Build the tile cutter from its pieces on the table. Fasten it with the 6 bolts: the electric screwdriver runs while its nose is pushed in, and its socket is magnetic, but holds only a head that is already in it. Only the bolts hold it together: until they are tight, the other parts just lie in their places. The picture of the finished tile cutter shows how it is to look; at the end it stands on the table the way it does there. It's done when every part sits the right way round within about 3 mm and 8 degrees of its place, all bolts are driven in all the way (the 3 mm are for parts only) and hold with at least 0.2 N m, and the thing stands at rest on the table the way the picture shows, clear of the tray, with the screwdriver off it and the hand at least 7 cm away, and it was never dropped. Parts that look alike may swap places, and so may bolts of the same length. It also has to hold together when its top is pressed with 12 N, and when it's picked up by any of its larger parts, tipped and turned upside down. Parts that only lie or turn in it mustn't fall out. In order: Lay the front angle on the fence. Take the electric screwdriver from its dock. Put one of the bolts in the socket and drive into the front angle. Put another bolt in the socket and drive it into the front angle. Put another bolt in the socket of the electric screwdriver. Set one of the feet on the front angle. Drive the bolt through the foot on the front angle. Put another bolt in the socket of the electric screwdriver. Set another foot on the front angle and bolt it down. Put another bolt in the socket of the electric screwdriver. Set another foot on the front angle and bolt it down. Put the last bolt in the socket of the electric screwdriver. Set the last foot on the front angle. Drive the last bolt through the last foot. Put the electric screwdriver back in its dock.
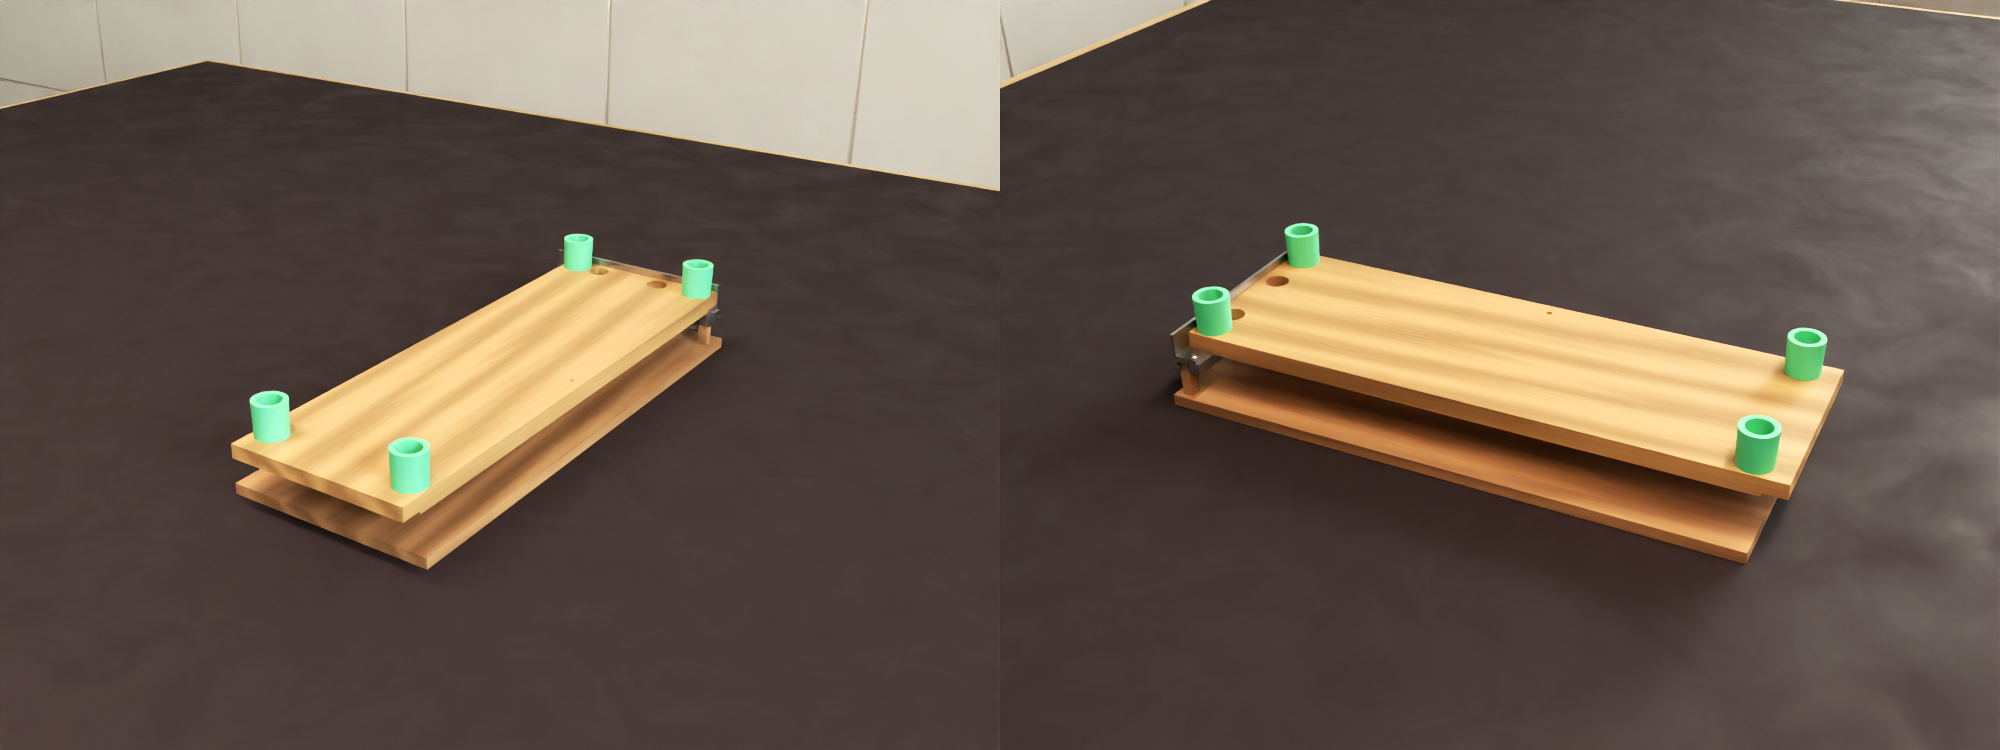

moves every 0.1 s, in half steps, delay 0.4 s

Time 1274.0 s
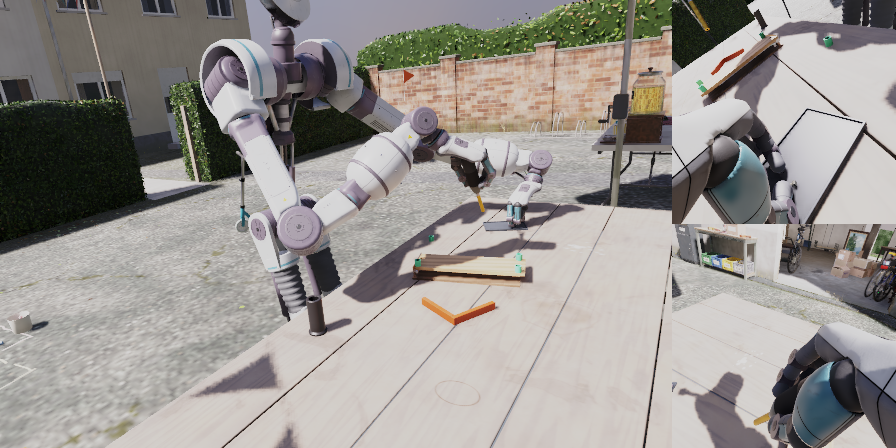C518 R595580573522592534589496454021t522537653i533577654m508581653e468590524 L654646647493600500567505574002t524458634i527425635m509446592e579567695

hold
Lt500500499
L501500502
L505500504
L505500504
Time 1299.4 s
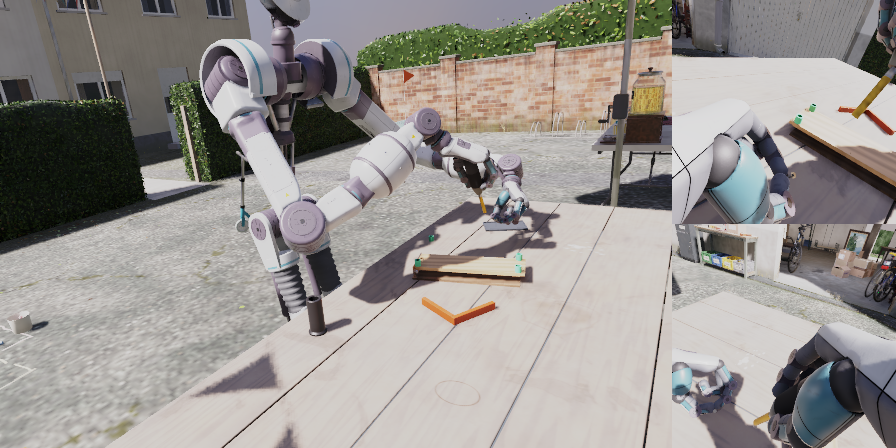C518 R597582575521592533589496455021t522537653i533577654m508581653e470586520 L622626601437569465452500588000t524450632i528434635m509445582e563574714

L471484478484470514500i500502500e453512527
L474488482486474513500
L479488486487478509500t500497498
L485488488488482507500e471508515
L486492492490486506500
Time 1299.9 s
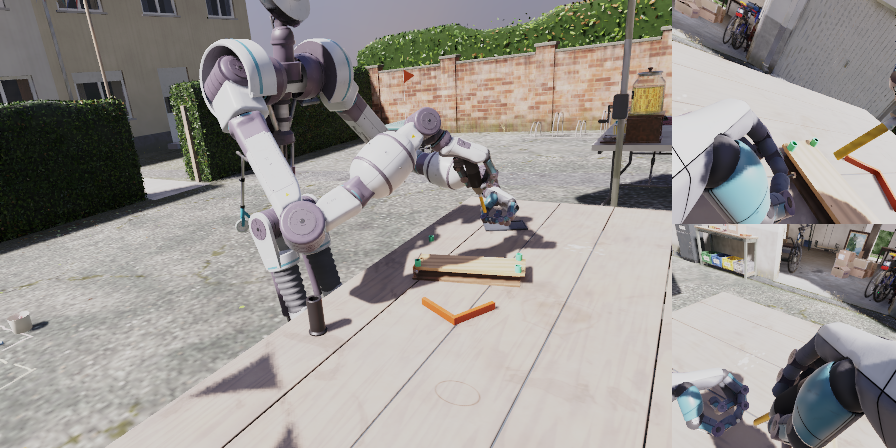C518 R597582575521592533589496455021t522537653i533577654m508581653e470586520 L613621590442550435425499566000t524449633i528433635m509445582e550577724

L491496495495490505500
L495496496497494503500
hold
L498500499
hold
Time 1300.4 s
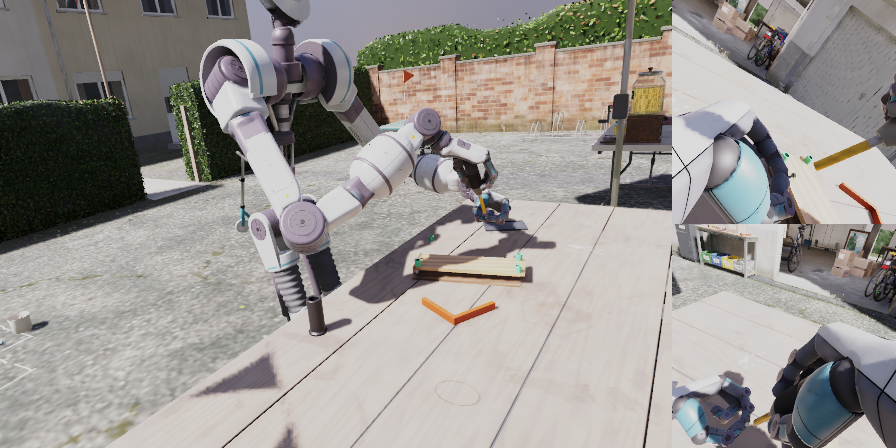C518 R597582575521592533589496455021t522537653i533577654m508581653e470586520 L609618586451539422415499552000t524450633i528434635m509445582e542579729

hold
hold
L500502500
L502504501
L502506501
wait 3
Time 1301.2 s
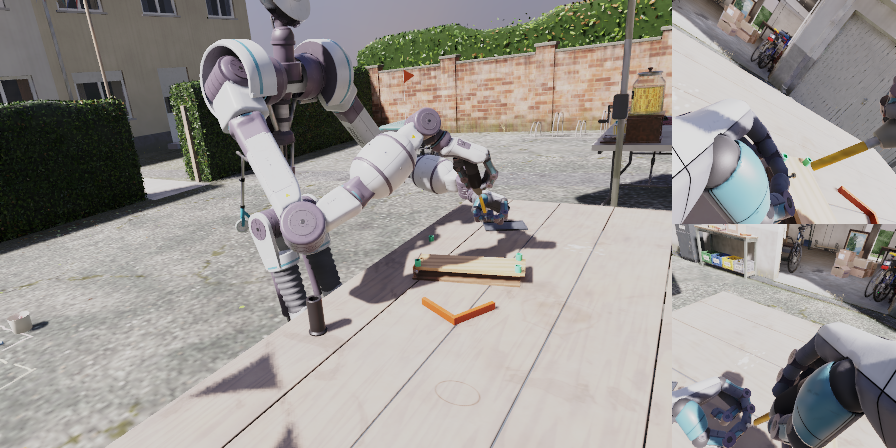C518 R597582575521592533589496455021t522537653i533577654m508581653e470586520 L608617586452538421414498551000t524450633i528434635m509445582e541579729

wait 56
Lm500501501
hold
hold
Lm500500501
hold
hold
hold
hold
hold
hold
hold
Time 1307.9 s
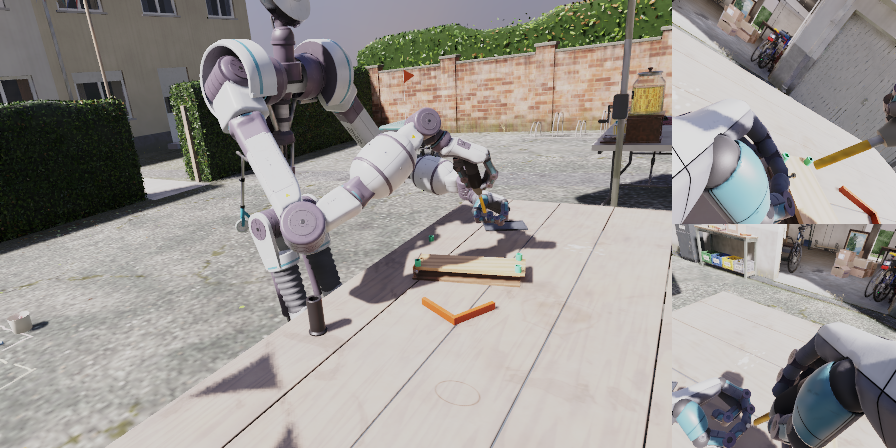C518 R597582575521592533589496454021t522537653i533577654m508581653e470586520 L609618586452538421414498551000t524450633i528434635m509445583e541580729

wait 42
R499500502
R502504509496502501500
R502510515494502500500
R503510519492502500500
R503512519494502500500
R505510514496502501500
R503508505 L500498500
R501502502498500499500
hold
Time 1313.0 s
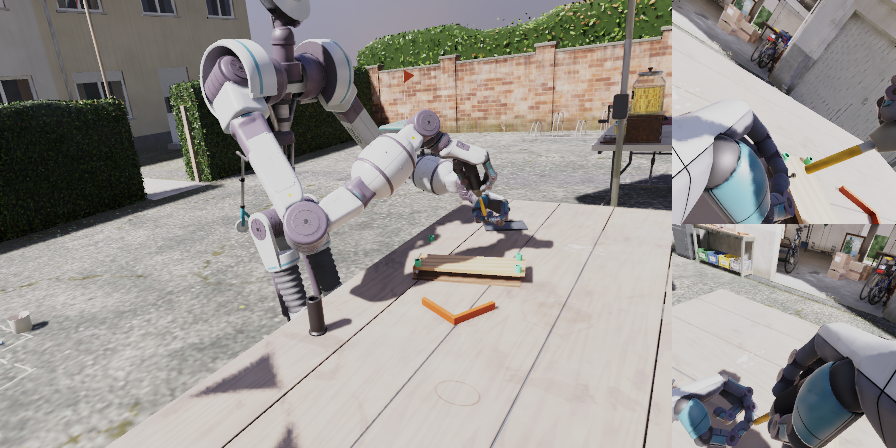C518 R598585578521593529588494453021t522537653i533577654m508581653e472587522 L609618586452538421414498551000t524450633i528434635m509445583e541580729

hold
hold
hold
hold
hold
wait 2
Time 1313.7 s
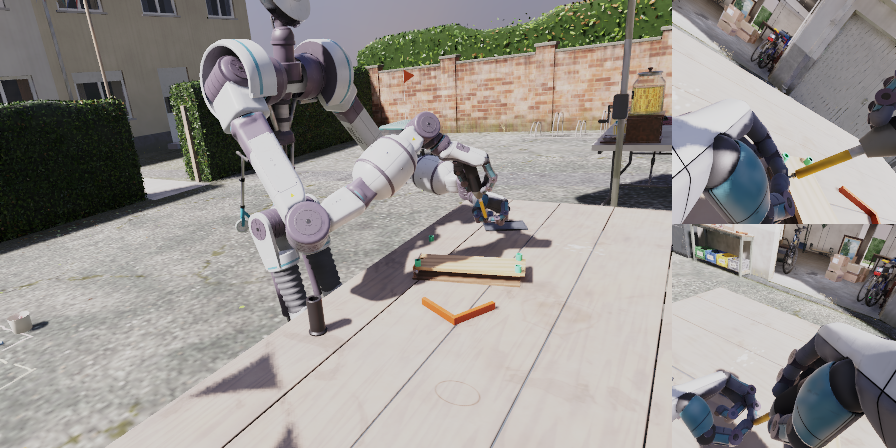C518 R599586579522594527588493453021t522537653i533577654m508581653e473588524 L609618586452538421414498551000t524450633i528434635m509445583e541580729

hold
hold
hold
hold
hold
hold
hold
hold
R499496502
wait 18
R500500500
hold
R500502500
hold
R500500500500498500500 Lt500497498
R499498502495486496500
R499498502489472493500
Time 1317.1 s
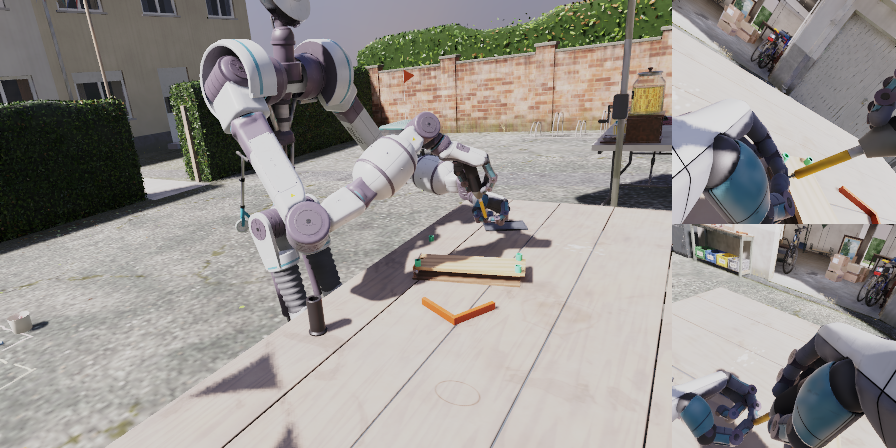C518 R599587579522594527588493453021t522537653i533577654m508581653e473588524 L609618586452538421414498551000t524450633i528434635m509445583e541580729

R498498499488466491500
R497498497490466491500
R496498499490466491500e488472453 Lt500496498i500502499
R496498499490466491500
R496498499489468493500
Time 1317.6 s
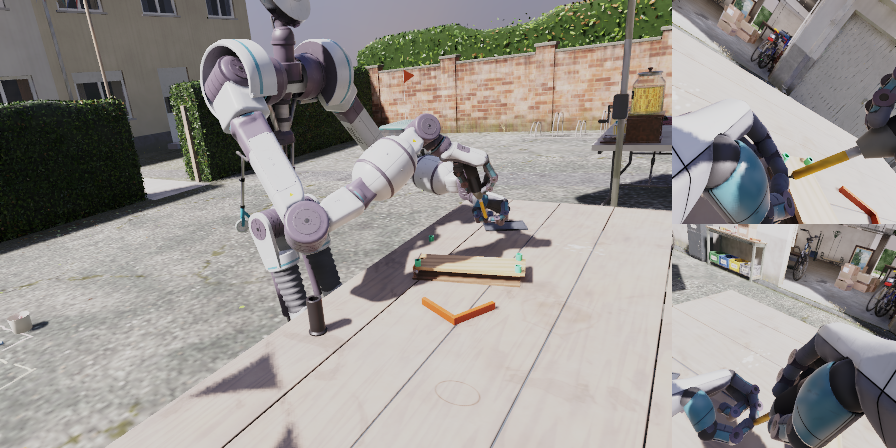C518 R599587580521594526592490463021t522537653i533577654m508581653e472586521 L609618586452538421414498551000t524450633i528434635m509445583e541580729

R498498499493476494500
R501496498502498501500
R501496498509522506500
R500496500512532509500
R501496502512534509500
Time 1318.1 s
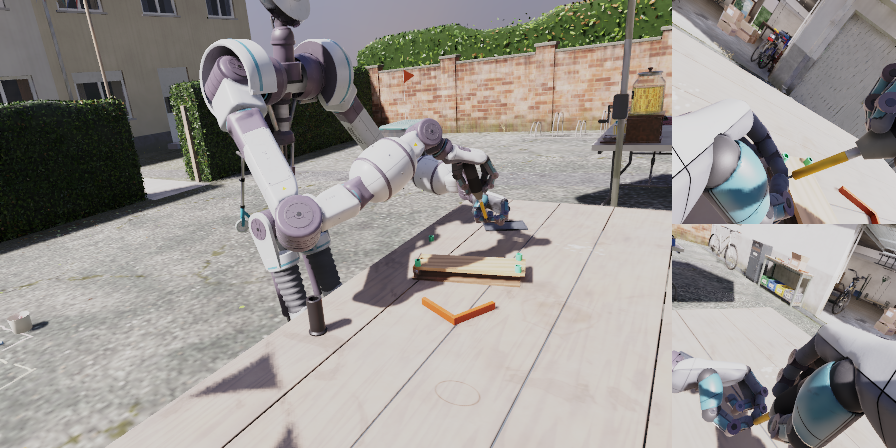C518 R598587580521595522598480494021t523537653i533577654m508581653e469580510 L609618586452538421414498551000t523449633i528434635m509445583e541580729

R502496501510536509500
R502496501510536509500
R502498501510534509500
R502498501510534509500e519514538
R501498502510534509500
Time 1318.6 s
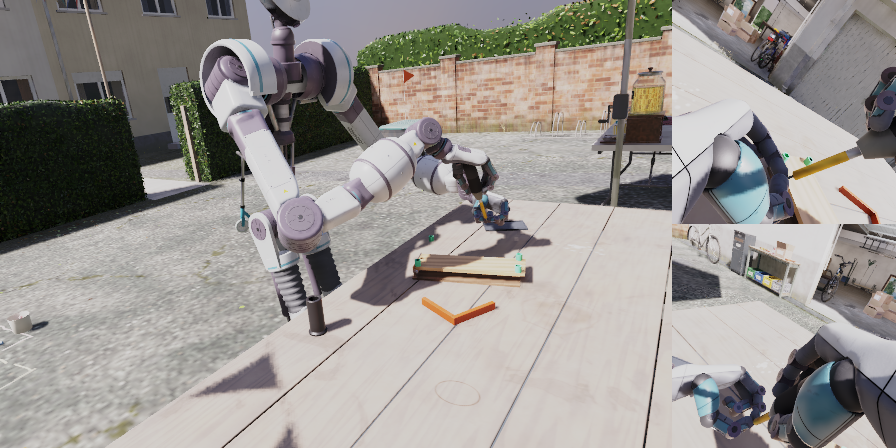C518 R599587580521594525596485477021t522537653i533577654m508581653e470584515 L609618586452538421414498551000t523449633i528434635m509445583e541580729

R500498500511536511500
R500498500511536511500
R502496501510534509500
R502498501510534509500
R502498501510534509500e524504540
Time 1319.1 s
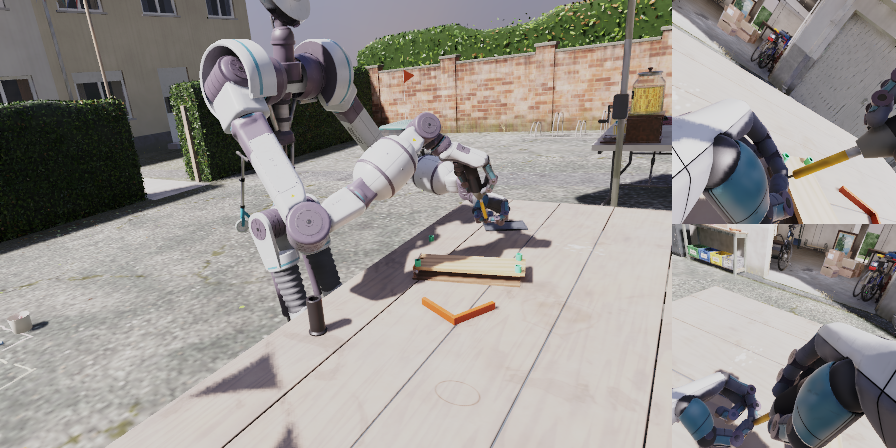C518 R599587580522593528585496447021t522537653i533577654m508581653e473589526 L609618586452538421414498551000t523449633i528434635m509445583e541580729

R502498501508528508500
R500498500505518505500 Li500502500
R498498501498496499500
R498498501491476495500 L498500499
R498498499489468493500 Lt502496497
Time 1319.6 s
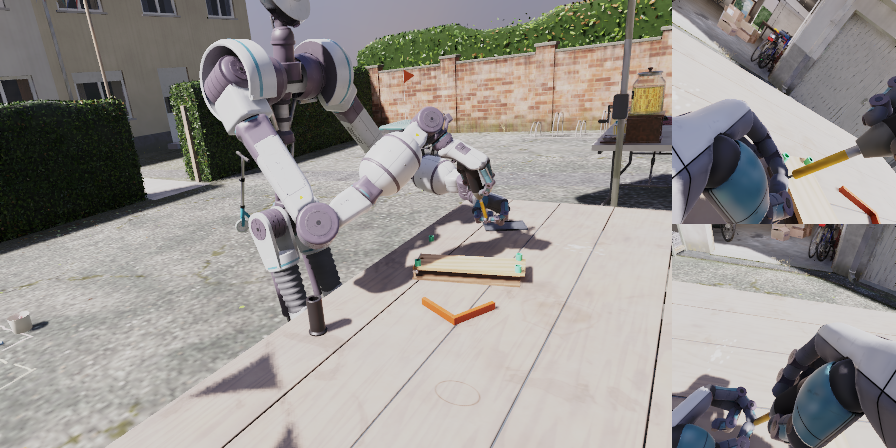C518 R600587579524592531564510423021t522537653i533577654m508581653e479592538 L609618586452538421414498551000t523449633i528434635m509445583e541580729

R498498499490466491500
R498500501490466491500e480490453
R499500502490468491500
R498500499492470492500
R498498499492472492500
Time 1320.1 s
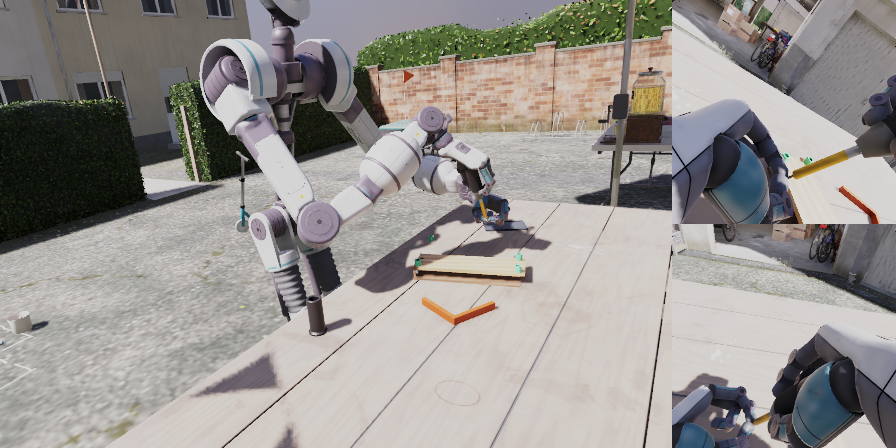C518 R599587580522593530569507428021t522537653i533577654m508581653e478591536 L609618586452538421414498551000t523449633i528435635m509445583e541580729

R498498499495482495500
hold
hold
R499498502
hold
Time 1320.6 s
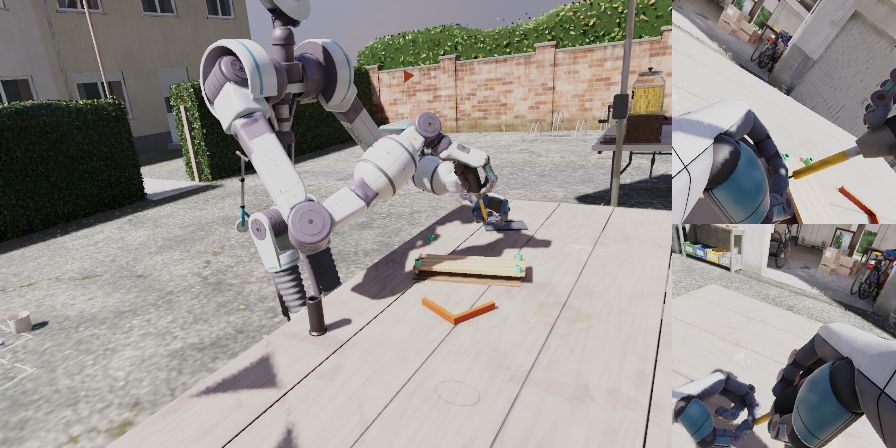C518 R599587580521594527587494451021t522537653i533577654m508581653e473588525 L609618586452538421414498551000t523450633i528435635m509445583e541580729

hold
hold
hold
hold
Li500501500
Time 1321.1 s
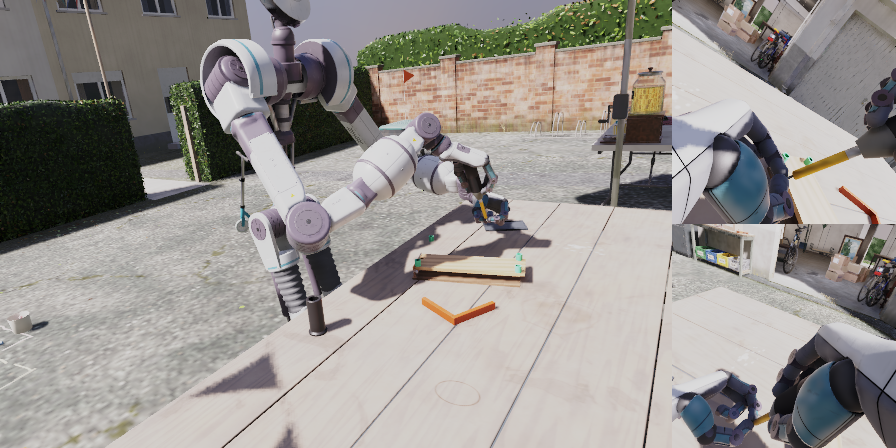C518 R599587580521594527588493453021t522537653i533577654m508581653e473588524 L609618586452538421414498551000t523450633i528435635m509445583e541580729

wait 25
Lt502496498
hold
hold
hold
hold
hold
Lm500500499
hold
L500500500t502497498
L500502500
L500504500m500500501
L501506502m500500502
L503508503
L503510503m500500502
L504512501t500498499i500501499
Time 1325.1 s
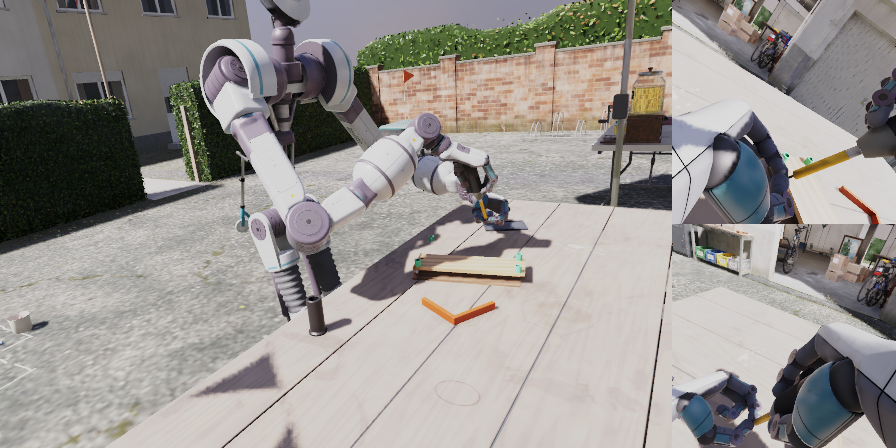C518 R599587580521594527588493453021t522537653i533577654m508581653e473588524 L609618586452538421414498551000t524450633i528435635m509445582e541580729

L503512503
L498496499m500500501
hold
Li500501500
hold
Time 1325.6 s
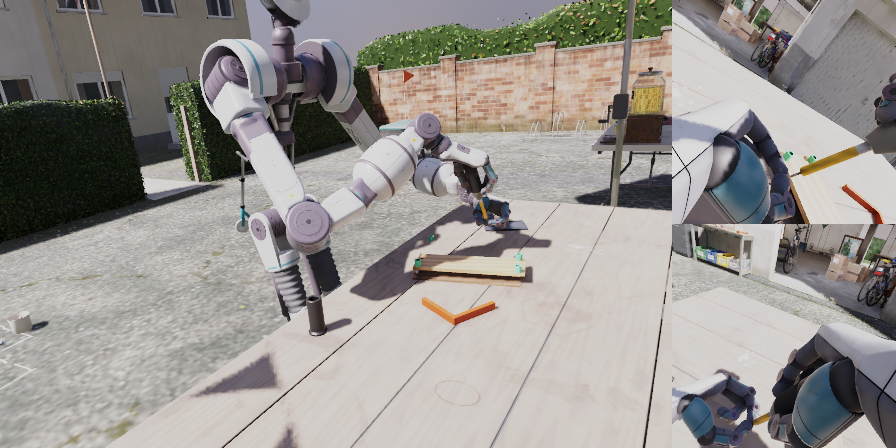C518 R599587580521594527588493453021t523537653i533577654m508581653e473588524 L610621586452538421414498551000t525450633i528435635m509445585e540581727

hold
hold
L500500500
L503506503
L505510504
L503508503
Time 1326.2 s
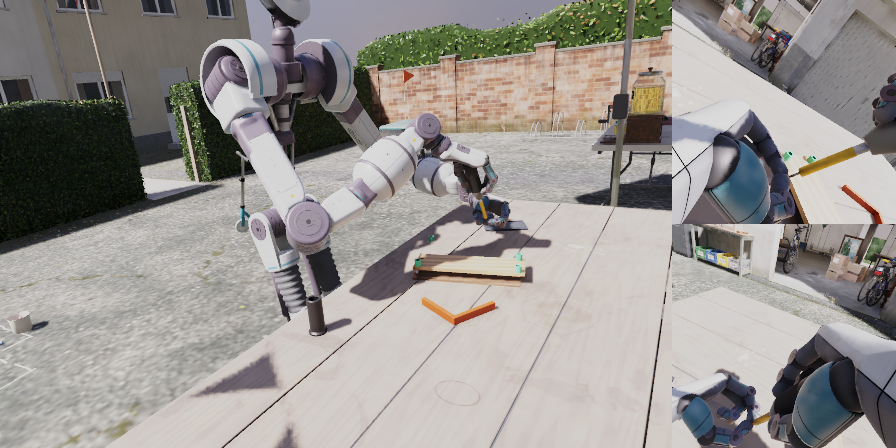C518 R599587580521594527588493453021t523537653i533577654m508581653e473588524 L609620586452538421414498551000t524449633i528435635m509445586e540581728

hold
Lm500500501
hold
hold
hold
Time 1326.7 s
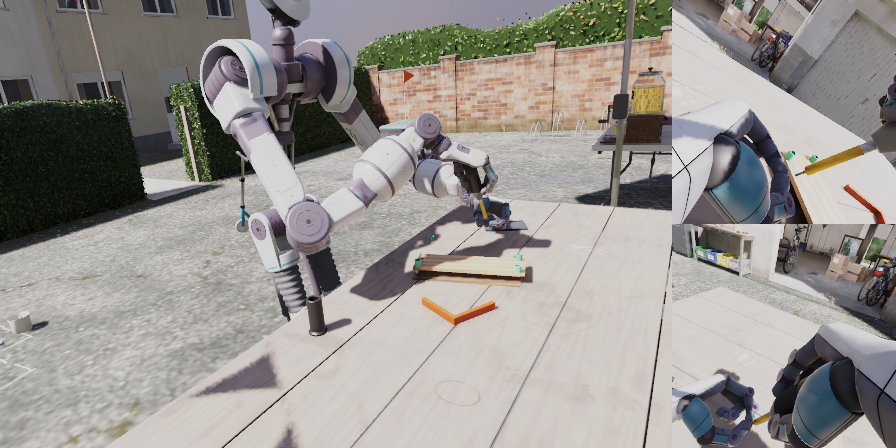C518 R599587580521594527588493453021t522537653i533577654m508581653e473588524 L610622587452538421414498551000t524449633i528435635m509445586e539582727

hold
hold
hold
hold
hold
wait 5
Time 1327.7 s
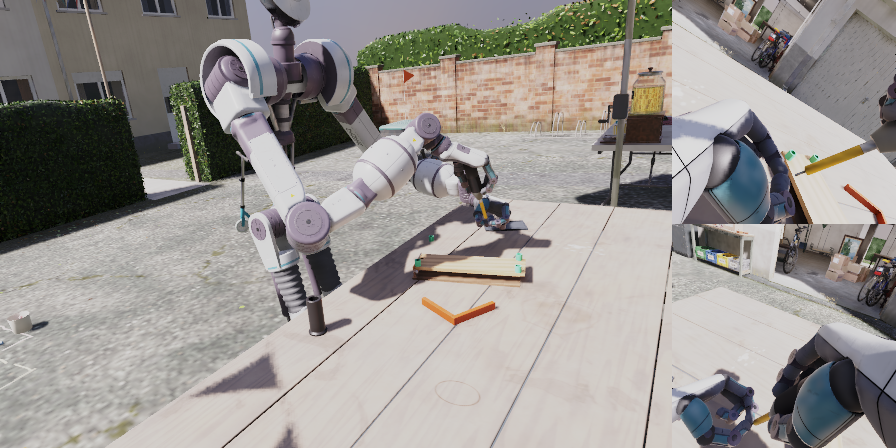C518 R599587580521594527588493453021t523537653i533577654m508581653e473588524 L610622587452538421414498551000t524449633i528435635m509446586e539582727

hold
hold
hold
hold
hold
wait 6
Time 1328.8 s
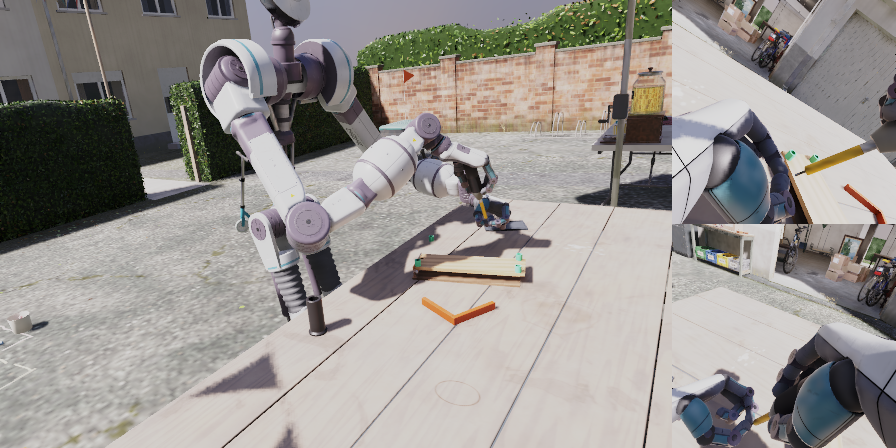C518 R599587580521594527588493453021t523537653i533577654m508581653e473588524 L610622587452538421414498551000t524449633i528435635m509446586e539582727

hold
hold
hold
hold
hold
Rt500524492
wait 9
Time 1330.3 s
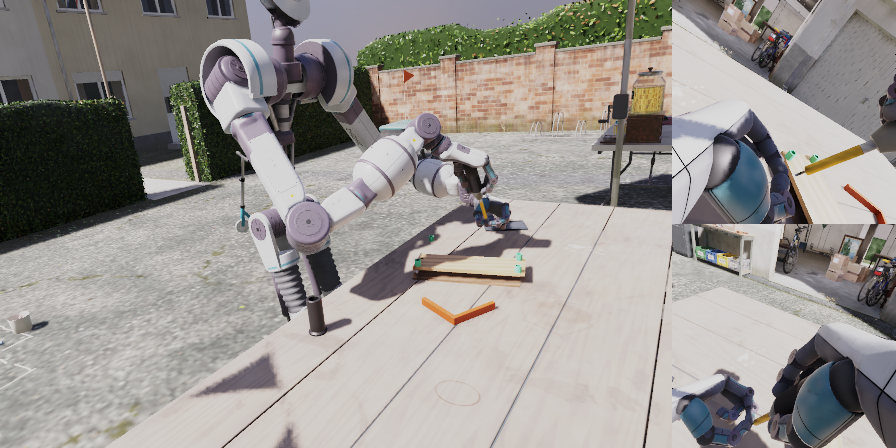C518 R599587580521594527588493453021t522537653i533577654m508581653e473588524 L610622587452538421414498551000t524449633i528435635m509446586e539582727

hold
hold
hold
hold
hold
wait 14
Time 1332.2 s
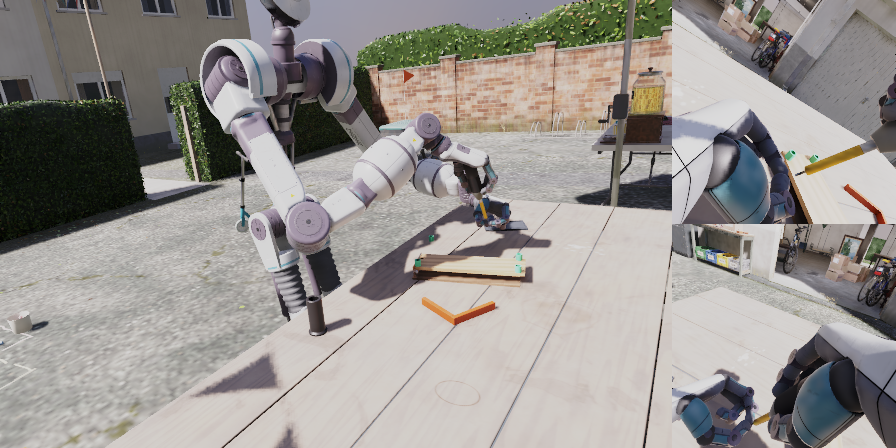C518 R599587580521594527588493453021t522537653i533577654m508581653e473588524 L610622587452538421414498551000t524449633i528435635m509446586e539582727

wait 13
Ri499492497
R492498498498498501500 L507498512
R483500493498494501500 L515496527
R475500491496490501500i499493498 L512496539505508497500t500500499i500499500m500500501
R472500488495488503500 L502498544510516492500t499500500m500500503
R466498487495486505500 L489500539514522487500t499504500i499495500m500500506
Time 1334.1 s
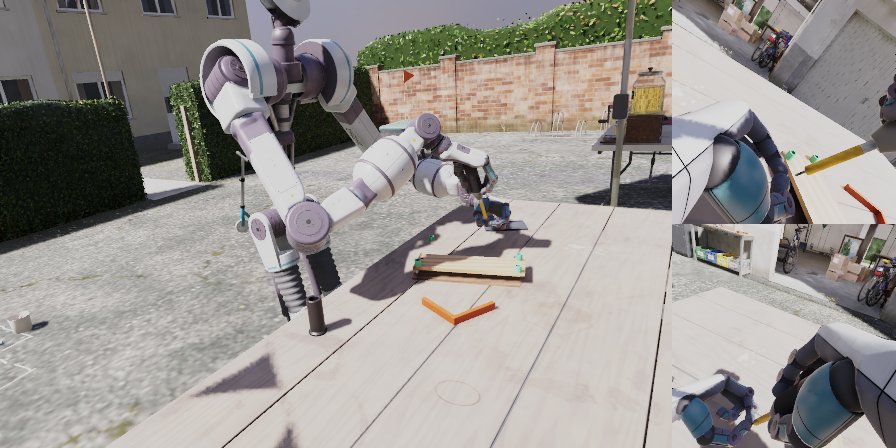C518 R599587580521594527588494453021t522537653i534577654m508581653e472588524 L610622587452538421414498551000t524449633i528435635m509446586e539582727

R463500484495484505500 L477502531518526486500t500502500i500498500m500501504
R457500482493482504500 L472500526519528484500t500505500i499495500m500500503
R454498479493480504500 L472496526517528484500t501502500i500499500m499500502
R452500479492480506500 L468498525517528484500t500505500i499495500e532458521
R452502479492480506500 L470500527517530482500t500507500i499493500
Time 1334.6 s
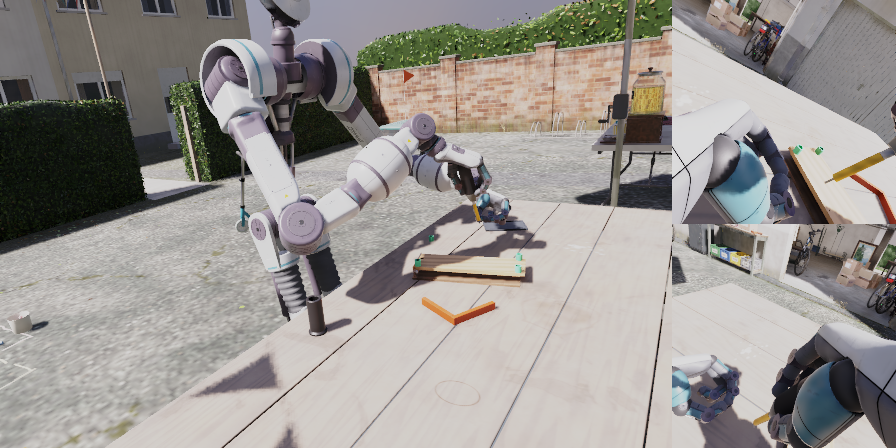C518 R593588577517595525592493462021t522537653i534577654m508581653e468587519 L611622597447546428419499559000t524450633i528433635m509446589e542577732

R451502481492480506500e467476454 L470500527515530481500t500510500i499490500
R451500481492480506500 L470502527514528481500t500511501i499490500
R450498478490480506500 L468498526512528480500t500508500i499493500
R450500478492480506500 L468496526512528480500t500504500
R452500479492480506500 L466496526512528480500
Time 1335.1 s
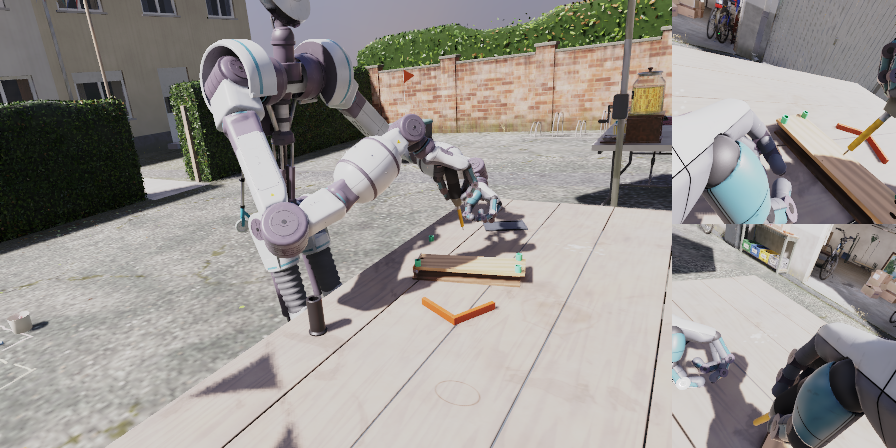C518 R580589572509597520598495479021t522537653i534577654m508581653e459583508 L603622604441564452437500577000t524457633i527427635m508446593e550566738

R452500479492478506500 L466496526510528480500
R452500479492478506500t501525492 L467498528508530477500
R451500481493480504500 L468498526508528477500
R451502481493480504500 L468498526506528479500
R449502480492480506500 L467500528506528479500
